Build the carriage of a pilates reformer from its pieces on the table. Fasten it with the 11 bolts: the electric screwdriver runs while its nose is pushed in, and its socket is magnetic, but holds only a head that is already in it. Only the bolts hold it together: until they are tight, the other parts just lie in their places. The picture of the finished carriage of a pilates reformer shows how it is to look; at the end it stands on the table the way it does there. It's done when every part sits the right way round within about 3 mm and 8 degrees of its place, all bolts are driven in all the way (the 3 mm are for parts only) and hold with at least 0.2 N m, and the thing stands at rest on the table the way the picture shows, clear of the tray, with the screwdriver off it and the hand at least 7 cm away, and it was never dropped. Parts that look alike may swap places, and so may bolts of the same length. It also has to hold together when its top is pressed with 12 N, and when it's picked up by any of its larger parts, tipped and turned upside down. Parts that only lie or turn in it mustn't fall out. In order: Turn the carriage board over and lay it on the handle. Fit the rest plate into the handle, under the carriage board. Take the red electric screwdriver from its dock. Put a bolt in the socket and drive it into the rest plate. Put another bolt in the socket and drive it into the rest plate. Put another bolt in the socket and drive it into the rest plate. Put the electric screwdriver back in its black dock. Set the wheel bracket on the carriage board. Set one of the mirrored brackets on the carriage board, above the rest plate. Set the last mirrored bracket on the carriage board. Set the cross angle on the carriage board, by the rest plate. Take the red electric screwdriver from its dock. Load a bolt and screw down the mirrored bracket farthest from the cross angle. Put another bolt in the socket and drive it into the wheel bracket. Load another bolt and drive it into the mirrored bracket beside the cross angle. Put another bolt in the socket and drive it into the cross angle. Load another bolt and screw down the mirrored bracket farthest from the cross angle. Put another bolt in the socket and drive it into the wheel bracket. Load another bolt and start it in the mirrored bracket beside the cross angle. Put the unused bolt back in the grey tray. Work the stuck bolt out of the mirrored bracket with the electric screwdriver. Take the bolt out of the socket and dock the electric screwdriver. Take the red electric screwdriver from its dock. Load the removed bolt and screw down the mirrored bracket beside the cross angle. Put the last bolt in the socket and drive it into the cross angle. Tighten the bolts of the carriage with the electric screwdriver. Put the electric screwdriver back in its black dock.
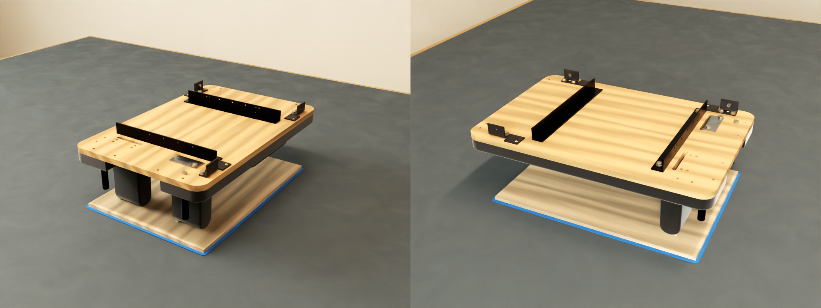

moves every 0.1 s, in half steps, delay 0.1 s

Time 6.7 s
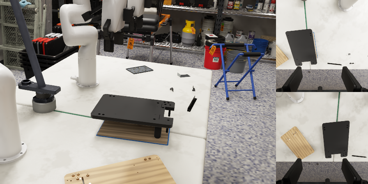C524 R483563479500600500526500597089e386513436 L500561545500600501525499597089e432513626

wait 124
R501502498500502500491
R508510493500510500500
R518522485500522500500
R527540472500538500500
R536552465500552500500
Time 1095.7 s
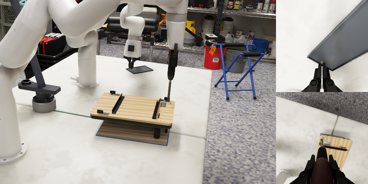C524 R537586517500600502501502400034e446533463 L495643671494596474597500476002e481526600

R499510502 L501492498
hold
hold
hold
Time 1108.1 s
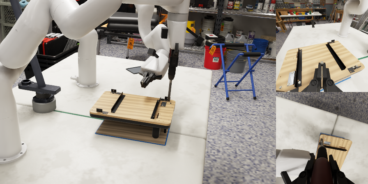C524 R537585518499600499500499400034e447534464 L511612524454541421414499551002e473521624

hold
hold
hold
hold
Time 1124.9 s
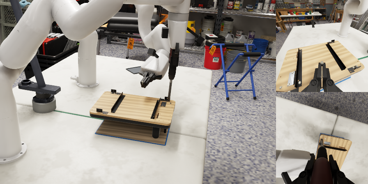C524 R537585518499600499500499400034e448535465 L511612524454541421414499551002e473521624

R502504501
hold
hold
hold
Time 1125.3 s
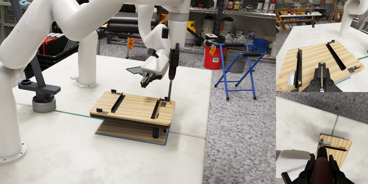C524 R537585518499600498500498400034e448535465 L511612524454541421414499551002e473521624

hold
hold
hold
hold
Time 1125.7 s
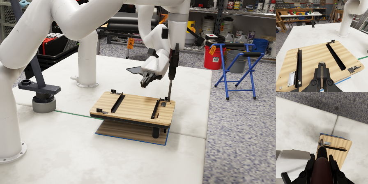C524 R537585518499600498500498400034e448535465 L511612524454541421414499551002e473521624

hold
hold
hold
hold
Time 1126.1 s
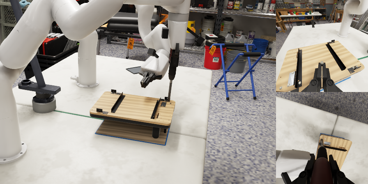C524 R537585518499600498500498400034e448534465 L511612524454541421414499551002e473521624

hold
hold
hold
hold
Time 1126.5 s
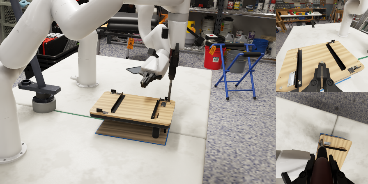C524 R537585519500600498500498400034e448535465 L511612524454541421414499551002e473521624

hold
hold
hold
hold
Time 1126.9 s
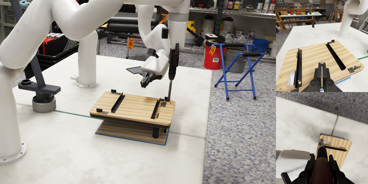C524 R537585519499600498500498400034e448535465 L511612524454541421414499551002e473521624

hold
hold
hold
hold
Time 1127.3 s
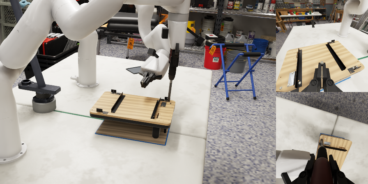C524 R537585519499600498500498400034e448535465 L511612524454541421414499551002e473521624

hold
hold
hold
hold
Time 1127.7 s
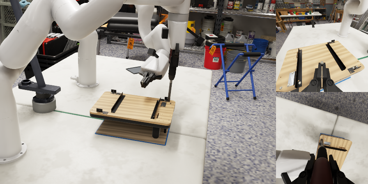C524 R537585518500600499500499400033e448534465 L511612524454541421414499551002e473521624

hold
R500502500
hold
hold
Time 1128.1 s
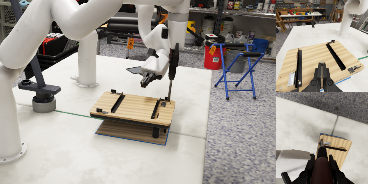C524 R537585518499600499500499400033e448534465 L511612524454541421414499551002e473521624

hold
hold
hold
hold
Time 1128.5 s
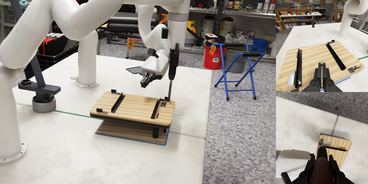C524 R537585518499600499500499400033e448535465 L511612524454541421414499551002e473521624

hold
hold
hold
hold
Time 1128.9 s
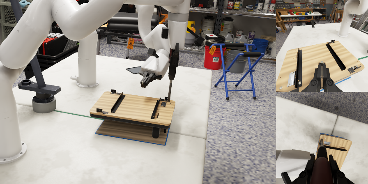C524 R537585518499600499500499400033e448534465 L511612524454541421414499551002e473521624

hold
hold
hold
L498500499
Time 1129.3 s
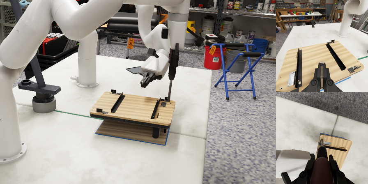C524 R537585518499600499500499400033e448534465 L511612524454541421414499551002e473521624

R502500501 L489498503
R503498499 L474496508
R502494501 L455494514e447472477
R502490501 L435492518498500499500
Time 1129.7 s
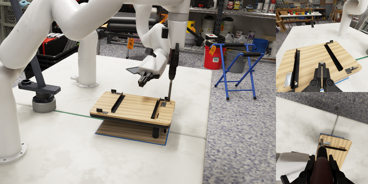C524 R537585518499600498500498400033e448535465 L506611526454541421414499550002e467518622

R502480501 L418492522
R501472503 L412500528501500503500e348474338
R492458502 L414502525e351506333
R484450500 L426496520497500501500
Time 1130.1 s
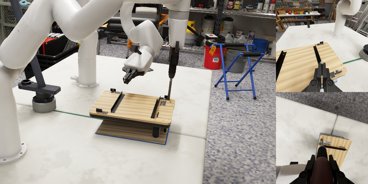C524 R536582518498600500500500400033e447534465 L488611530454542422414499550002e438514592

R464444498 L457496515
R444446498 L490500506
R422450495 L532504495
R410460492 L563508486e625474615
